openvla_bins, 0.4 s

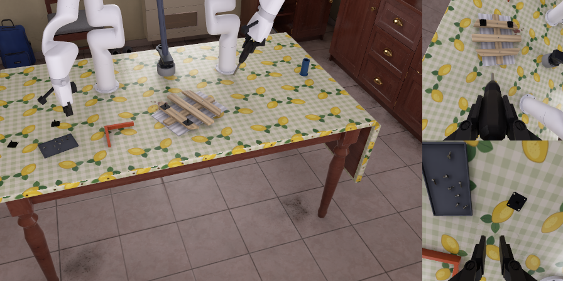R -634 -138 1830, -3 76 65, -56 -55 62, 22. L 172 -425 1858, -41 72 56, -60 -68 43, 31. Camera 1961, 3 -76 -65

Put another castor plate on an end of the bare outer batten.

78 133 148 128 121 121 62 128 128 128 128 128 128 0
